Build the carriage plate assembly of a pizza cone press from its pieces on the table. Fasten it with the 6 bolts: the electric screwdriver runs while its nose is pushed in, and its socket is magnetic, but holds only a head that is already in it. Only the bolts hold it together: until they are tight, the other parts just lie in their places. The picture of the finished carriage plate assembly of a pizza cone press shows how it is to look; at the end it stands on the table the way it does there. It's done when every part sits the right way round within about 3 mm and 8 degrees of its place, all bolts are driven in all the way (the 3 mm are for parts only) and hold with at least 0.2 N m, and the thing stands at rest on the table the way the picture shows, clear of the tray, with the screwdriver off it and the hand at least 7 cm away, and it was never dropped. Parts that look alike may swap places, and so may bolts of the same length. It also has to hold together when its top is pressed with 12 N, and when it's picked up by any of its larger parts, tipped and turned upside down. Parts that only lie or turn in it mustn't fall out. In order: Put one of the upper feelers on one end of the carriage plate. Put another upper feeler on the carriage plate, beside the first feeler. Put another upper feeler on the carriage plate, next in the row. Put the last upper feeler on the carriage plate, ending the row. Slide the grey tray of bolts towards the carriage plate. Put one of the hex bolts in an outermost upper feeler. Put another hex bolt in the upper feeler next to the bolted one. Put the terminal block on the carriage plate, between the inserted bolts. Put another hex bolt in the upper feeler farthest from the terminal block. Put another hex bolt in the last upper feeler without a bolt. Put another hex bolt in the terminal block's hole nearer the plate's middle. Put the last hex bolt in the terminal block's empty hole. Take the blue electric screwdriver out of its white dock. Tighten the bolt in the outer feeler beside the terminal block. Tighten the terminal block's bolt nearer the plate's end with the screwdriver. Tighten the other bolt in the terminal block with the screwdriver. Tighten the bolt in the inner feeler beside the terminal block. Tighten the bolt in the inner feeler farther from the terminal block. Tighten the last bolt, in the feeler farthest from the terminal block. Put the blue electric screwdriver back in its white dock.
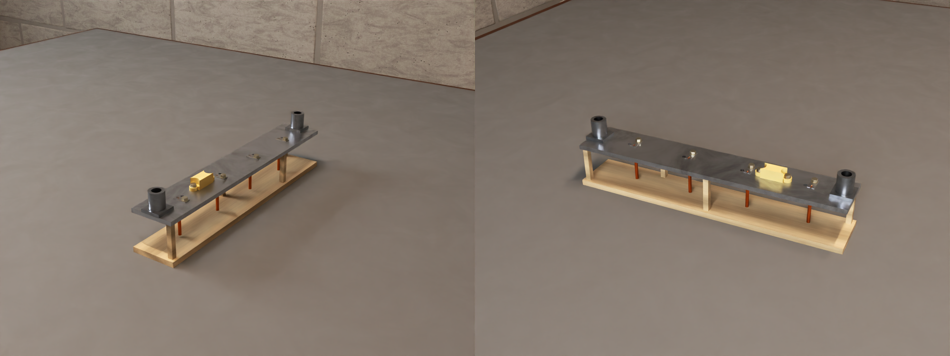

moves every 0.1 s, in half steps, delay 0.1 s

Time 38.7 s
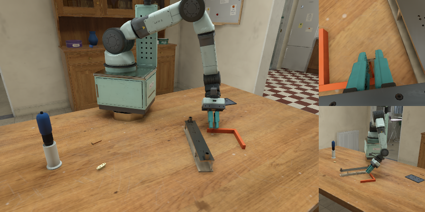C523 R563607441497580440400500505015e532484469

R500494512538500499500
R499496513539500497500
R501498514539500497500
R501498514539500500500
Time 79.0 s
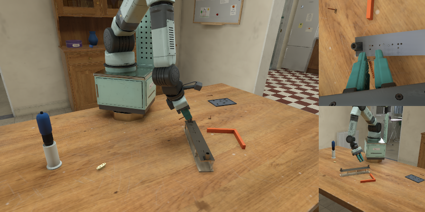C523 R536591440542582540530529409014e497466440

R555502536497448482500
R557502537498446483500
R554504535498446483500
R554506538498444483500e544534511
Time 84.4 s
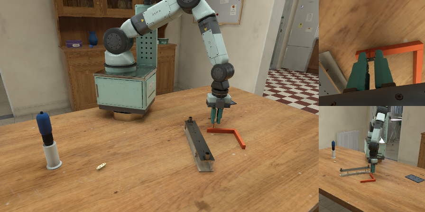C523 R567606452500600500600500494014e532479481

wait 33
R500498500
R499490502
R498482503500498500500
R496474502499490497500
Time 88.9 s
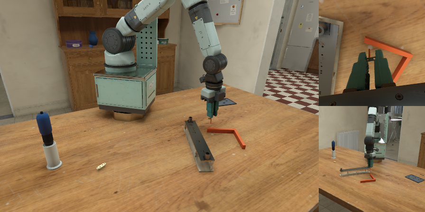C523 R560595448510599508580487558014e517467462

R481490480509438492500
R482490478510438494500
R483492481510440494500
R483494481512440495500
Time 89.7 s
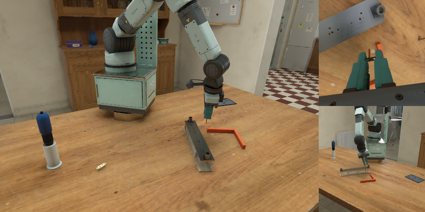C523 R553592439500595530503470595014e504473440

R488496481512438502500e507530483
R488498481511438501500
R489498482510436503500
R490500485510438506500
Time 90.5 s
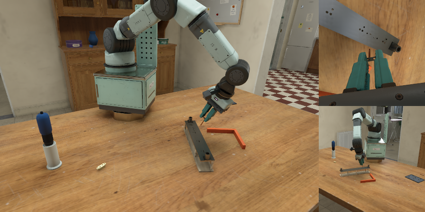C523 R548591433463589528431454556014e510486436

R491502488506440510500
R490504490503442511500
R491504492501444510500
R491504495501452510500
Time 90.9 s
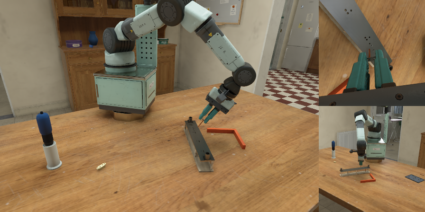C523 R546592430449585511418447521014e516489440

R491504495500458507500
R493508496499464506500
R495510497500472504500
R497512498501484503500
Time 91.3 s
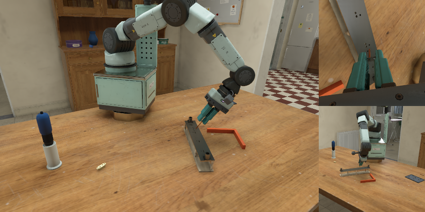C523 R544593430443582497418443498014e519490443

R498514499
R500510500
hold
hold
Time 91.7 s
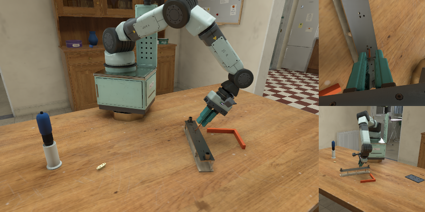C523 R544595429443582495418443496014e519491443

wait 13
R500502500
R501504498
R501504498
R500504500
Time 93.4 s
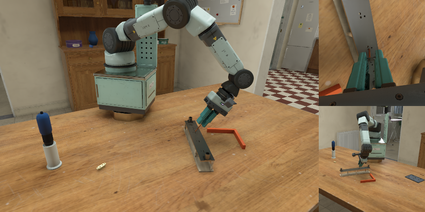C523 R544596429443582496418443496014e519491442

R499506502
R500508500
R498504499
R498500499
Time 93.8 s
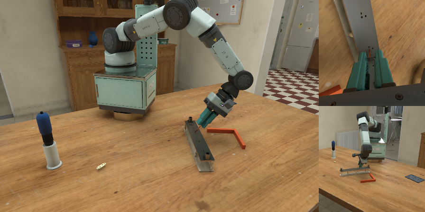C523 R544597429443582496418443496014e520492442

R497500501
R498500503
R496500502
R498500499
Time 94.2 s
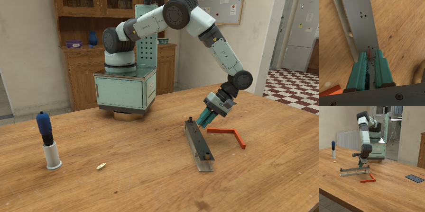C523 R544597430444582495418443496014e519491442

hold
R501502498
R503502499
hold
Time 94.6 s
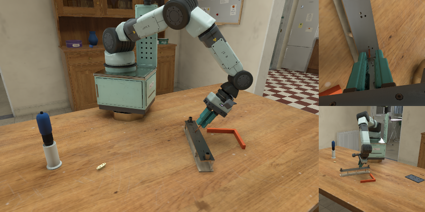C523 R544597429443582496418443496014e519492442

R500500500500498493500
R497500501500498484500
R495498501501498478500
R495498501501500478500
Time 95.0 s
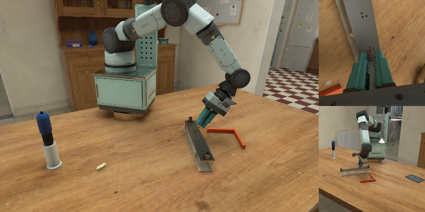C523 R543597429451587495413451495014e516487441

R493498500502500480500
R494498499501500482500
R494498499501500482500
R493500500501500482500
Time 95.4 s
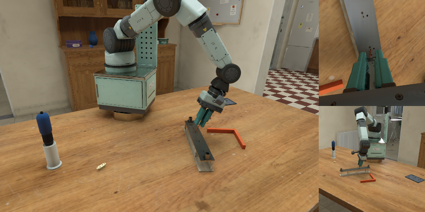C523 R542597429464593495407464495014e510480439

R493500500502500480500
R493500500502500480500
R494500499502500480500
R494500499503500483500
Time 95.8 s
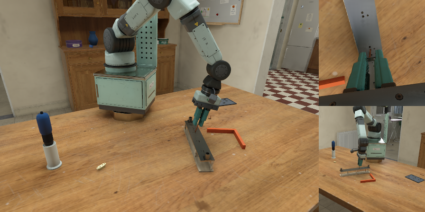C523 R541597429479598496402479494014e503475438

R494500499503500483500
R491500499501500482500
R491500499499500481500
R494502499500500484500
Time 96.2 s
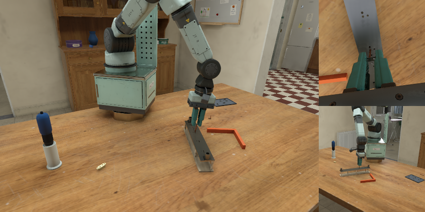C523 R539597429493600497400493494014e498471437

R497504498
R498508499501500498500
R498512499
R497512501500500500500
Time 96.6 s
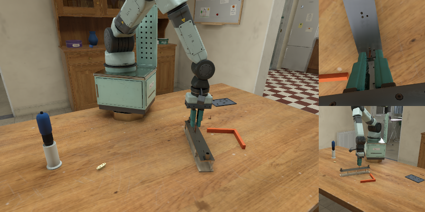C523 R539599429497600498400497494014e497471436

R497510501
R498510499
R498512499
R498512499
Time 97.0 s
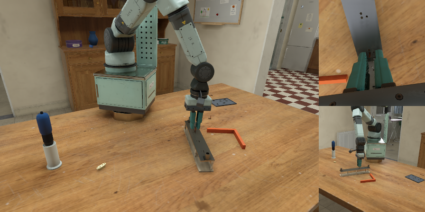C523 R539600429497600498400497494014e498473435

R500510500
R500510500
R500512500
R500512500
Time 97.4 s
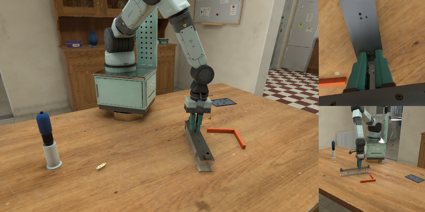C523 R539603429497600498400497494014e499474435

R500510500
R500510500
R500508500
R500506500
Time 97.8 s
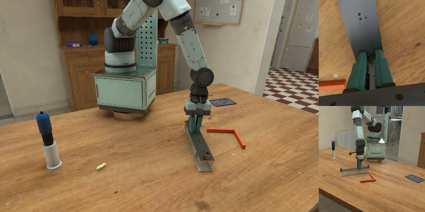C523 R539605429497600498400497494014e500476435

hold
R500502500
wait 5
R500502500500500500515
R500502500500500500507
hold
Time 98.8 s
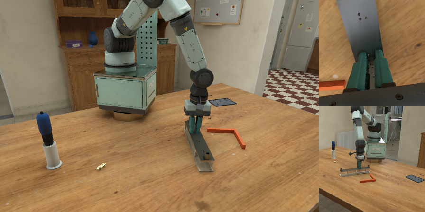C523 R538605429497600498400496494017e500476435

hold
hold
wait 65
R498500499
R497492501
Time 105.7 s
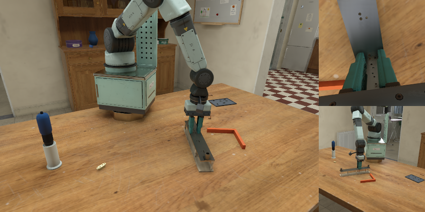C523 R539605429497600498400497494022e500476435

R501480503500502500537
R507466511
R517458523500504500500
R527460541500510500500
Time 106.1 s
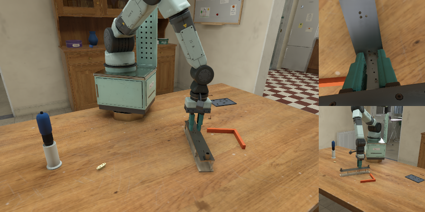C523 R540600431497600498400497495035e498471437

R540466560501514498500
R549474576501516498500
R551484584501518498500
R552494590501518498500
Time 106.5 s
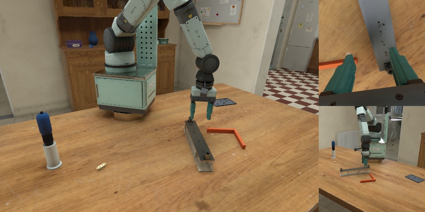C523 R548594444498600498400498506058e505467446

R553504593503520499500
R550512593503520499500
R549520592501518498500
R545528590501516498500
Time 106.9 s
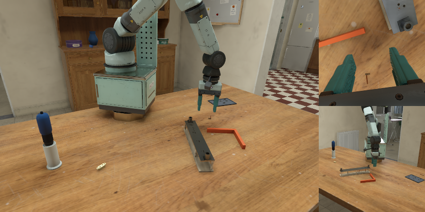C523 R559595464499600500402499520058e516469458

R539534577501516498500
R531540566501512498500
R524542551501510498500
R514542529
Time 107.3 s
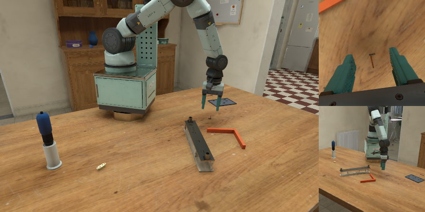C523 R567602479499600500405499530058e526476467

R509538517499504497500
R502532508
R502520504500500500500
R500510500
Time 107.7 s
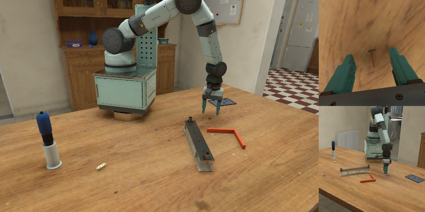C523 R569610482500600500406500533058e530481470

hold
hold
hold
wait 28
R500502500500500500464
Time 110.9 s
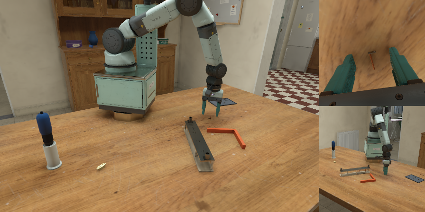C523 R569611482500600500405500533058e530481470

R500506500500498500500
R500510500
R500510500500498500500
R500510500500498500500
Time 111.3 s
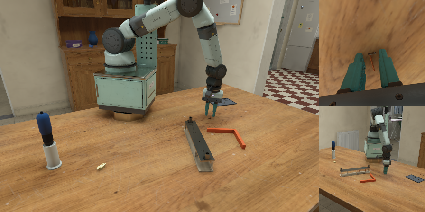C523 R569612482500600500405500531022e531482470

R502510501500498500500
R501510503500496500500
R499508502
R500508500
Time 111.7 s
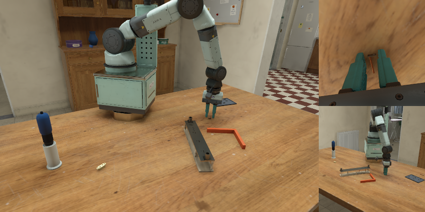C523 R569614483500600500404500529022e532484470

R500510500
R500510500
R500510500
R500508500
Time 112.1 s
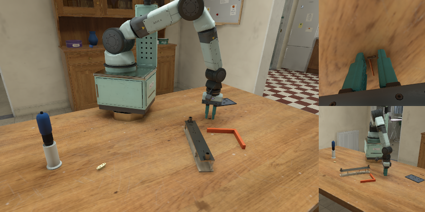C523 R569616483500600500404500529022e533485470

R501508498
R501506498
R500504500
R500504500
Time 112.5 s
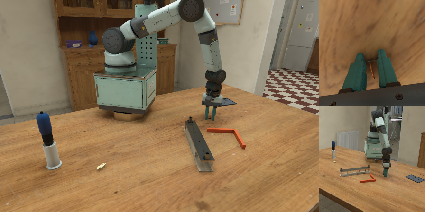C523 R569618483500600500404500529022e533486471

R500500500
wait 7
R500502500500498500478
hold
hold
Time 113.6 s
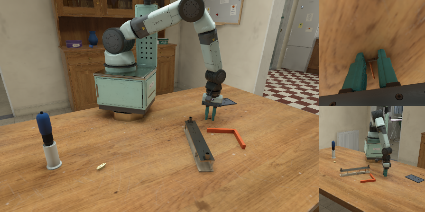C523 R569618483500600500404500528014e533486470

hold
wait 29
R500496500
R500486500
R499474490497500501500
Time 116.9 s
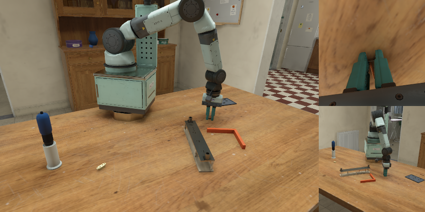C523 R569617483500600500404500528014e533485470

R498466476494498503500
R497464457487494506500
R495464440480492511500
R493468424470490515500
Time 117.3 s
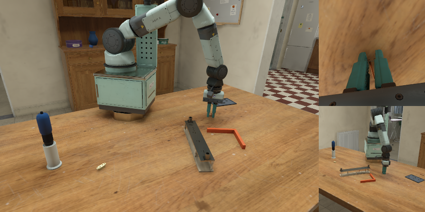C523 R568610476497600493403499526014e530480470

R490470416463488513500
R490474413456486512500
R489476411453486510500
R489482415455486506500
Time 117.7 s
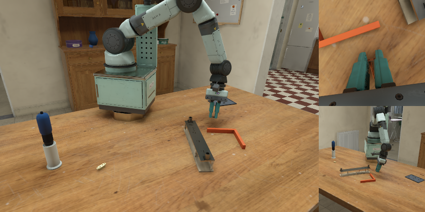C523 R566604458489593466402495518014e532479479

R487488421455484502500
R489496434462486499500
R490502446465488496500
R491512463474492497500
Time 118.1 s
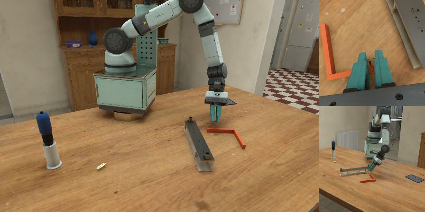C523 R564602442493579439400498509014e536482491

R494524483485494498500
R497528494
R499524502
R500514504
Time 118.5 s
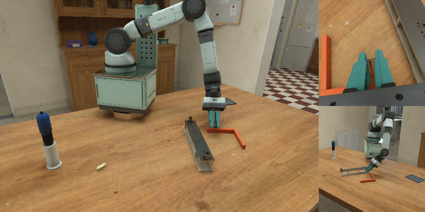C523 R563606438496572431400500506014e539488495

hold
hold
hold
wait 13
R500500504
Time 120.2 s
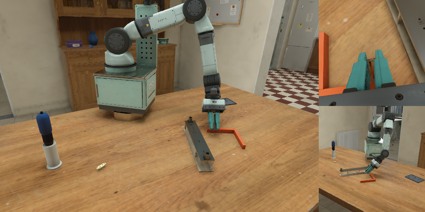C523 R563608439496573431400500506014e539489495

R501500510503498499500
R502498513510498499500
R501496510522500499500
R501496510531502499500
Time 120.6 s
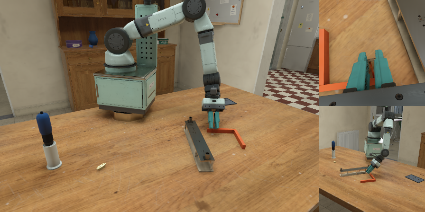C523 R563607441497578437400500505014e538486492

R501494510536500498500
R500494512538500499500
R499494513538500499500
R499496513538500499500
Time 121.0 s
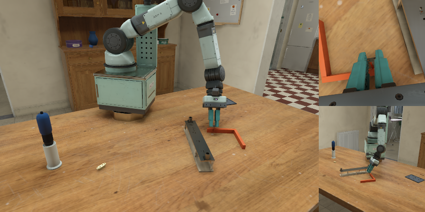C523 R563606444497591459400500505015e531478475

R501500514539500497500
R500500512540500498500
R502500513538500499500
R500502512533500498500
